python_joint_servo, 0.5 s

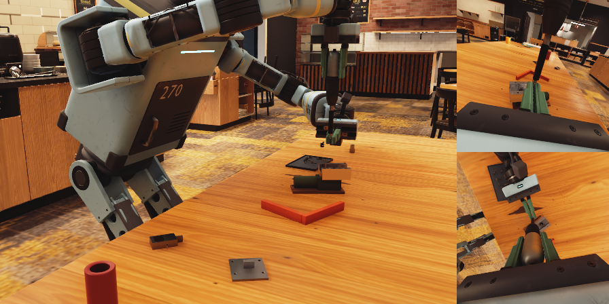R joints 133 -5 -84 62 101 -101 -22, 524 74 290, 0 -1 -100, 100 0 0, 32. L joints 77 47 -68 94 -29 39 -94, 524 85 117, 12 -99 -12, -99 -13 0, 3. Torso joints 382. Base. Camera 841 -1071 369, -46 85 -24, 88 48 -1
right.servo_j([2.322, -0.087, -1.469, 1.080, 1.754, -1.764, -0.378])
right.gripper.move(0.032)
left.servo_j([1.345, 0.827, -1.184, 1.645, -0.504, 0.685, -1.648])
left.gripper.move(0.003)
torso.move(0.382)
base.move(0.000, 0.000, 0.000)

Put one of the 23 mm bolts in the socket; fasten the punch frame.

right.servo_j([2.316, -0.083, -1.463, 1.087, 1.749, -1.767, -0.031])
right.gripper.move(0.000)
left.servo_j([1.344, 0.827, -1.183, 1.647, -0.503, 0.684, -1.649])
left.gripper.move(0.000)
